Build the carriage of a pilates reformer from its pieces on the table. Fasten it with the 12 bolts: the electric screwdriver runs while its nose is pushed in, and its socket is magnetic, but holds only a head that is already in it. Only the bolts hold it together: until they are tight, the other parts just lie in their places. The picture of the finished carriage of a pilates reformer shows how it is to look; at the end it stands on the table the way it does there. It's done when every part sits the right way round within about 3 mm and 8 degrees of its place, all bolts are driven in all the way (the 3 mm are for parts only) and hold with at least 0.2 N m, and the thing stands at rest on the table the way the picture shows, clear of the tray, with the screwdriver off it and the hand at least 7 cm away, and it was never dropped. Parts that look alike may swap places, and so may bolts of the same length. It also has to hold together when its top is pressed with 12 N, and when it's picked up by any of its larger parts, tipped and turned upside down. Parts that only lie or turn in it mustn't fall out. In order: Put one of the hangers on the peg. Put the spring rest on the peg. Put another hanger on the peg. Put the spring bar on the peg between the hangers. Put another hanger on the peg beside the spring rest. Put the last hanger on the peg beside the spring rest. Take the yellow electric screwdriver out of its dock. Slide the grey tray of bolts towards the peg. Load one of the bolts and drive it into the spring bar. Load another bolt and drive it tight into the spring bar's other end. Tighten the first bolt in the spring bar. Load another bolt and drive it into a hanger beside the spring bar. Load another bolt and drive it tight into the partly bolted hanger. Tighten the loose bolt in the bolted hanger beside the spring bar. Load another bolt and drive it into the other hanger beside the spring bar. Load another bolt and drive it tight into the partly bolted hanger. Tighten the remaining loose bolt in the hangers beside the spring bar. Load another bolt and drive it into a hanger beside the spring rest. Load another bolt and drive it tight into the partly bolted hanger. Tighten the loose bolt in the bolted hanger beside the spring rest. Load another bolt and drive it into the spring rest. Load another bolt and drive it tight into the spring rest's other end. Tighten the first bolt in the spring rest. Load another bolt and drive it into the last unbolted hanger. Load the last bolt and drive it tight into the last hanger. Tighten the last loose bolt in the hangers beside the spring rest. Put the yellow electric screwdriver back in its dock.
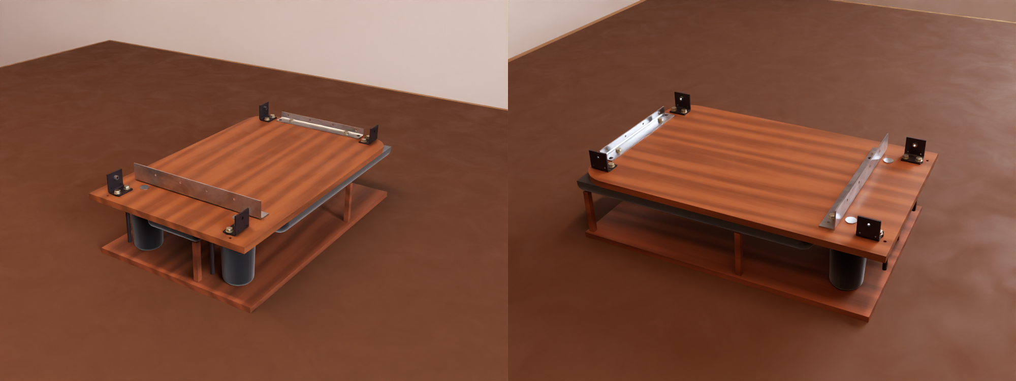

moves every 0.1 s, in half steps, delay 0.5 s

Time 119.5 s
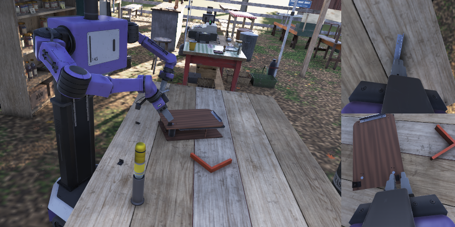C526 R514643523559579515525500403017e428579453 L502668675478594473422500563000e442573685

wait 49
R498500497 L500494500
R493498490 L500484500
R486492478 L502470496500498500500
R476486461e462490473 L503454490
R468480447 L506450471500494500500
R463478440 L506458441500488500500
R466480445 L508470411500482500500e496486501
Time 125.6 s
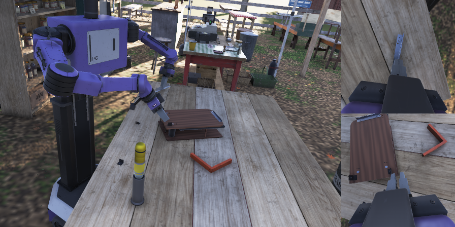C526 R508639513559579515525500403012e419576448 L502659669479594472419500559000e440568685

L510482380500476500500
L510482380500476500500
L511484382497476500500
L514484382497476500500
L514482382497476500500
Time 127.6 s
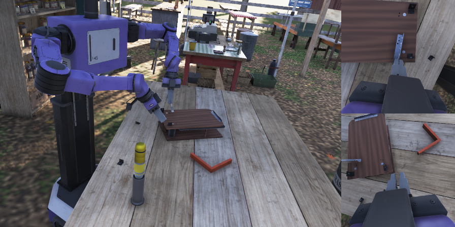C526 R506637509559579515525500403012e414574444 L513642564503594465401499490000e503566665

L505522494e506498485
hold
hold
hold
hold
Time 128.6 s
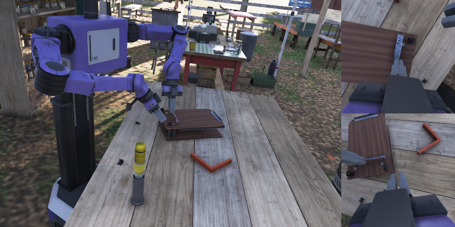C526 R505637509559579515525500403012e414575444 L515645544508593465403500476000e519564640

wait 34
L498506501501498502500
L498514501
L498520501
L500522500
L498518501
L498514501
L498510501
L501508502
hold
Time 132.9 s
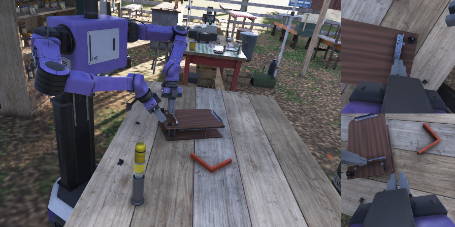C526 R505637509559579515525500403012e414575444 L515647544508594466403499475000e519565640

hold
hold
hold
hold
hold
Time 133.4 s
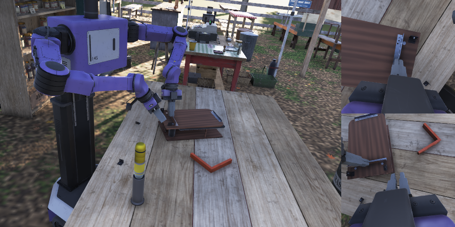C526 R505637509559579515525500403012e414575444 L515650544508594466403499475000e519566639

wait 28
L498502501500500500514
L498502501500500500510
R500500500500500500504
R495504506498496504500 L500492500
R489508516496492505500 L500482500
R477514532490482510500 L499466498498498501500
R466520545488474514500 L496454501498498504500
R458524554483468518500e535494516 L493450500498494514500
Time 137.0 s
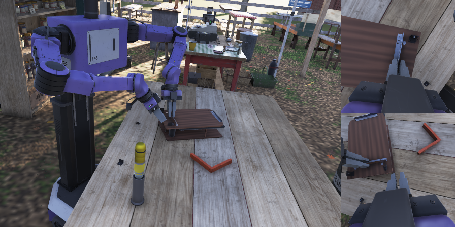C526 R505637509559579515525500403012e414575444 L515650544508594466403499475010e519566639

R455528556483466520504 L488456501498488521500
R456528558483466520500 L484462499497484530500
R456528558483466520500 L482466499496482535504
R454528559483466520500e548496531 L480466497496482538500
R453526558483464520504 L480468497496480538500
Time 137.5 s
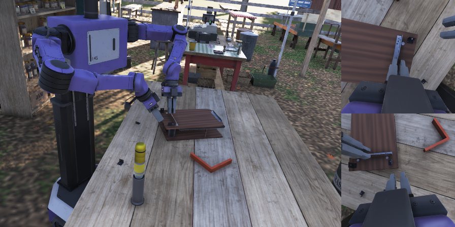C526 R501640515551584517536497407016e417573446 L515644544507593465403498474010e519564641

R453524558483464520500 L480466497498480537500
R455524556484466519500 L480464497498480537500
R455524556484466519500e552500549 L480464497498480537500
R455524556483466520504 L480464497496480538500
R455524556483466520500e550506557 L480464497496480538500
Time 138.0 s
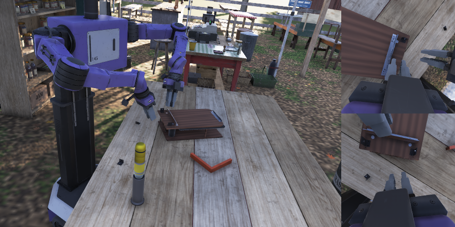C526 R491647528534593516560492420024e427572451 L511636544489592463411474463014e517562644

R455522556483466520500 L480464497496480538500
R457526552483466518500 L482468499496482535500
R459526548483468518500e539512566 L484470499497486530500
R466530535488476514500 L490480500497490520500e496502508
R477534520493486508505
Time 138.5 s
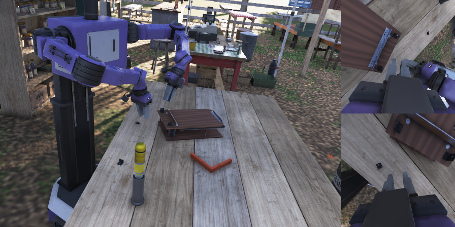C526 R481652541515598510580494440028e438571461 L507627543470585458429450451014e516561647

R489528506
R496514501500498500497
R500504500
hold
hold
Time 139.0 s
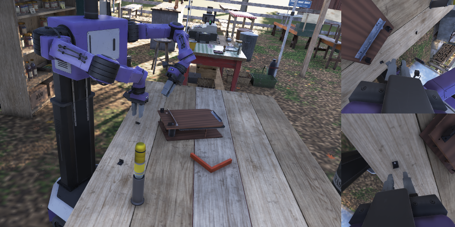C526 R472658551501600501592500461028e447573475 L504621543457576451448435445014e514561650

hold
hold
hold
hold
hold
hold
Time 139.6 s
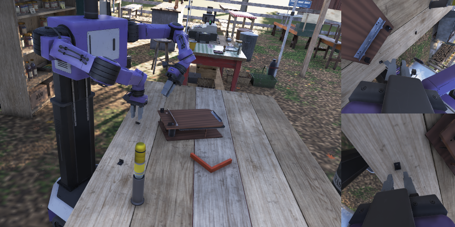C526 R472661552500600500593500462030e448575477 L504621543457576451448435445014e514562650

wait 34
R499506498
R499514498
R500524497
R502532499
R502534499
R501532502e496524505
R500526500
R498522501
R500516500
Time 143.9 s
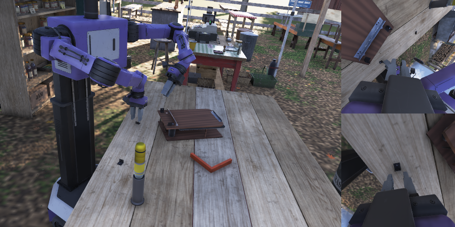C526 R472664551500600500593500462030e448576477 L504621543457576451448435445014e514562650

hold
hold
hold
R500500500500500500470
hold
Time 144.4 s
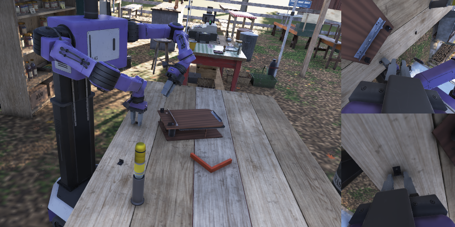C526 R472670551500600500593500462030e447581478 L504621543457576451448435445014e514562650

hold
hold
hold
hold
hold
hold
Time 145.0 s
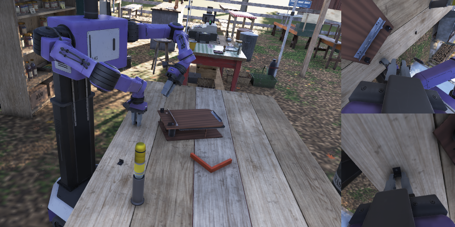C526 R472671551500600500593500462019e447581479 L504621543457576451448435445014e514562650

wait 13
R497492500
R497480500
R500464497502502499500
R506450495506502498500e495476476
R517444490514506492500
R528444484523510488500
R538446477530514483500e452494426
R544448475534516479500
R544452472536516478500
R545452474538516477500
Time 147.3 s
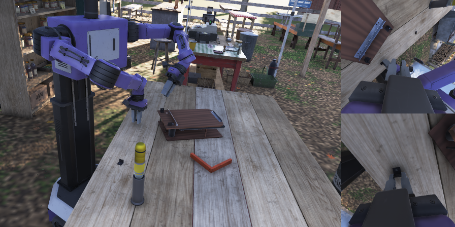C526 R472666551501600501592499462019e447578477 L504621543457576451448435445014e514562650

R547454472538516477500
R547452472538518477500e426520445
R546452471536518478500
R546452471535518476500
R547452470536516475500
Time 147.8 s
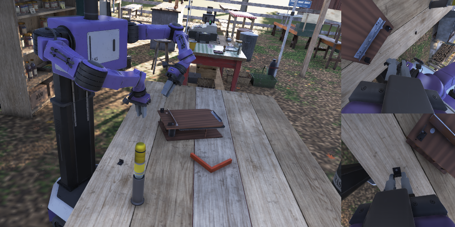C526 R480654547515596522588497452019e437576462 L504621543457576451448435445014e514563650

R547452470538516477500
R541458472533514480500e447520480
R533466478525512484500
R520478487517508490500
hold
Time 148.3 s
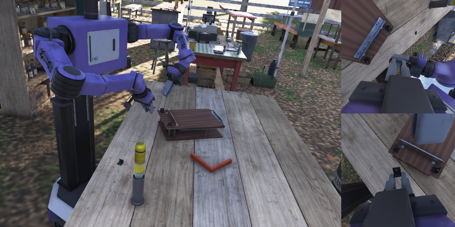C526 R490643540535583544580498440019e422579450 L504621543457576451448435445014e514562650

hold
hold
hold
hold
hold
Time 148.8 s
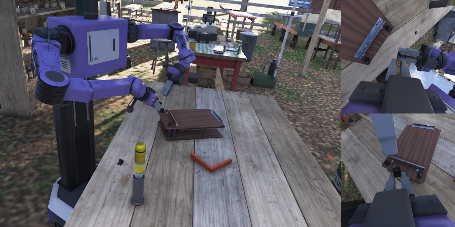C526 R499634535551565556574501433019e412583445 L504621543457576451448435445014e514562650

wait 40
L496506495
L491514492501500502500
L486524485
L486530481500500503500
L484532479
L483528480
L485522484
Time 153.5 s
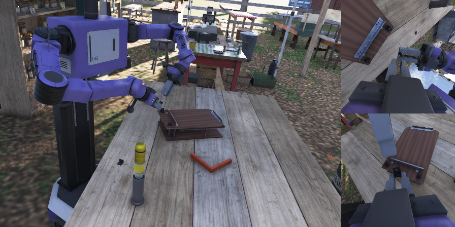C526 R499634535551564557573502432019e411583445 L503621543457576451448435445014e514562650

L486518488500500500500
L491514492
hold
hold
hold
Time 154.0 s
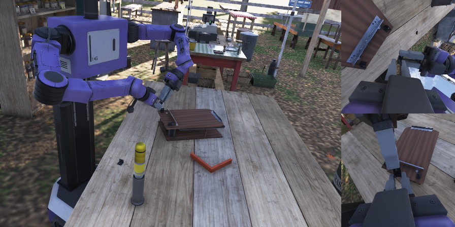C526 R499634535551564557573502432019e411583445 L500627539456575451449434445014e517564645

L500500500500500500497
hold
L500500500500500500497
hold
L500498500500500500497
hold
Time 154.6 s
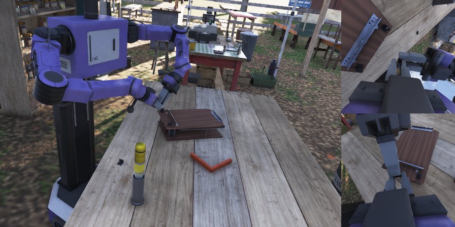C526 R499634535551564557573502432019e411583445 L498630537456575451449434445014e518564643

hold
L500500500
L500500500500500500497
R500500500
hold
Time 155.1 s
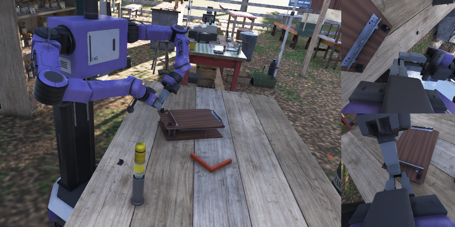C526 R499634535551564557573502432019e411583445 L498630537456575451449434445004e518564643

R500500500499500498500 L500500500500500500507
hold
hold
hold
hold
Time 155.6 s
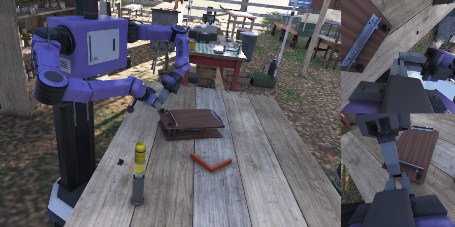C526 R499634535551564557573502432019e411583445 L498630537456576452448434445004e518564643

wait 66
R500500500500500500514
R500500500500500500513
hold
hold
hold
hold
R499496498
R494490492
R485480484
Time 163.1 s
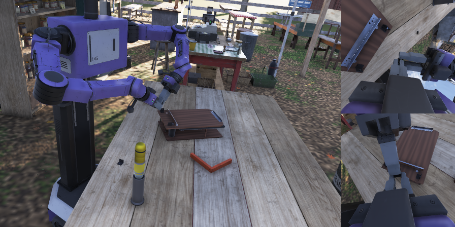C526 R499634535551564557574501432019e412583445 L498630537456576452448435445004e518564643

R475468474
R467464462498500501500 L504500502501498502500
R462480446489496506500e453468478 L521500512507490500500
R458506434481492512500 L542502523513482498500
R455532424473486518500 L565506536519476496500
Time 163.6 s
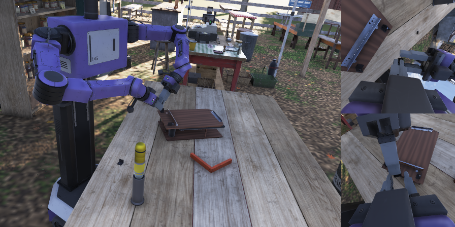C526 R499633534551564557573501432032e411583445 L499630537456576452448434445004e518564643

R455548416468484521500 L580508543524470495500
R454556409465482524500e480480493 L588512547525468494500
R455556406462484523503 L589512548525466494500
R455554406462484523500 L588514551525466494500
R453552408462484523500e490486497 L588512551526466495500
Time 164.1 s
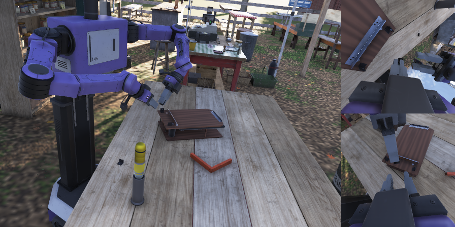C526 R492629525549568554574500433032e402576441 L502630539458577452451436440004e517564644

R453550408464482525496 L587514552528466494500
R454550405464482525495 L587512552528466494500e500494500
R455552404461482524500 L587512552527466492500
R455552404462484523500e503498500 L587512550525466494500
R458552407462484523500 L588514551527466492500
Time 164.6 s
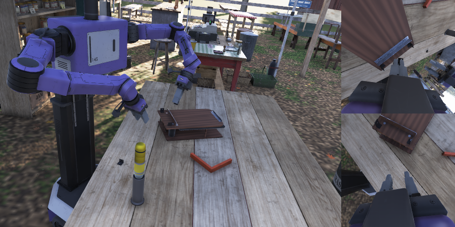C526 R482640506531587539582496443035e397571439 L520633548473587458466451420004e515561649

R461550414466486521500 L588514551528466494500
R473548440476490515500 L588512551528466494500
R485542466486494508500 L587510552526466495500
R493528488 L585512554525466494500
L578516551525468494500e514500469
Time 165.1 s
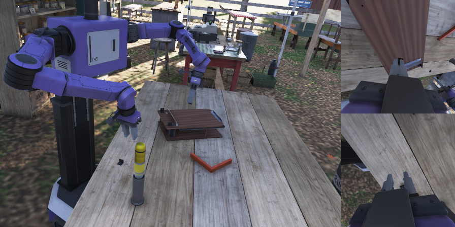C526 R472651485511598516589497455030e396569438 L540636560486595471488470405004e515559649

Re498506501 L562524539521474494500
L542532529515482496500
L521534514
L508528504
hold
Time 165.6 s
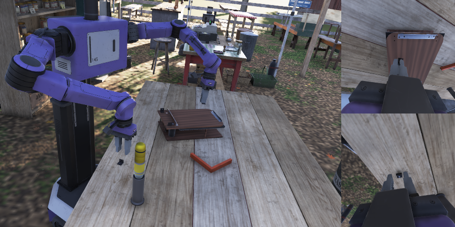C526 R466661473500600501593500462030e397570439 L560639572494599489513490401004e517557643

hold
hold
hold
hold
hold
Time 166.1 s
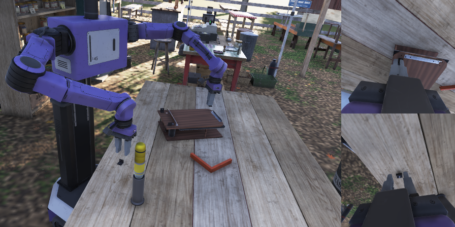C526 R466661473500600500593500462030e397571439 L569645577497600499526499403004e520559638

L500500500
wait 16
L500504500
L500510500
L500518500
L497520500
L497520500
L497514500
L498510501
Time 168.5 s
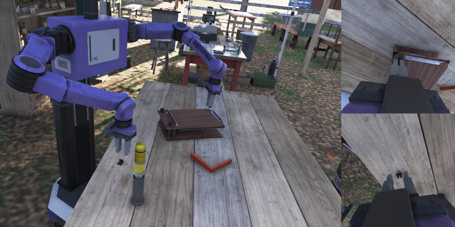C526 R466661473500600500593500462030e397571439 L569646577498600498525499403004e520560637

L498508501
L500508500
hold
hold
hold
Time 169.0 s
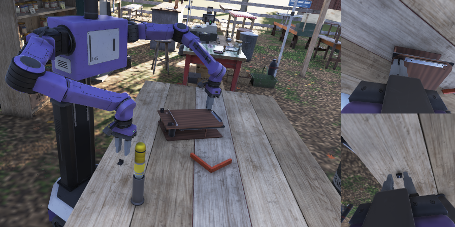C526 R466661473500600500593500462030e397571439 L568650577498600498525499403004e520561636

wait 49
L500500500500500500515
L500500500500500500508
hold
L500500500
R500502500 L500498500
R500508500 L500494500
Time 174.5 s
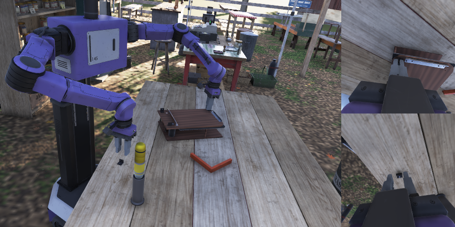C526 R466661473500600500593500462030e397571439 L568651577498600498525499403004e520561636

R500518500 L500484500
R500530500 L498470501
R502536499 L497462500
R500536500 L497462500
R499532498 L499472498
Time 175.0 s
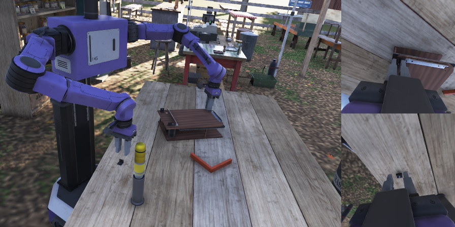C526 R466661473500600500593500462030e397571439 L568651577498600498525499403012e520561636

R500526500
R500520500
R500512500
hold
hold
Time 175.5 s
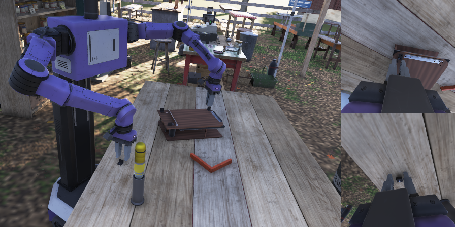C526 R466668473500600500593500462030e399573439 L568644577498600498525499403012e520559638

R500500500500500500470
hold
hold
hold
hold
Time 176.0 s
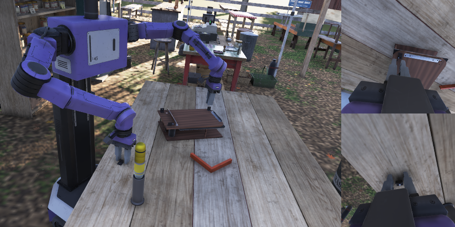C526 R466671473500600500593500462030e400575440 L568643577498600498525499403012e519558638

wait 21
R500496500 L498498497
R500486500e493500498 L493496490501498502500
R500472500 L483494478501496504500
R501456502497498500500 L466490458499492508500
R502450503494494502500 L452484439500490513500
R505456504485486504500 L438482421500486517500
R508468504478478504500 L434480415500484520500e512488449
R514476505474472505500 L430478410500484520500
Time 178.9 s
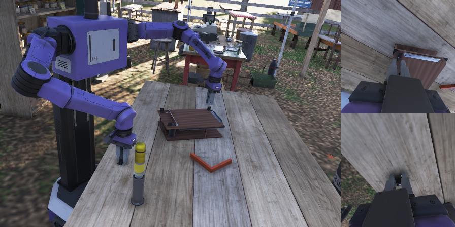C526 R466670473500600500593500462019e400575440 L568643576498600499526499403012e520558638

R516478505471468504500 L430476410500484520500
R516480505471468504500e546492515 L428476411500486520500e508494444
R515480504468468504500 L428476411500484520500
R515480506470468503500 L427478410498484521500
R518480507468466504500 L428476407498484521504e503498440
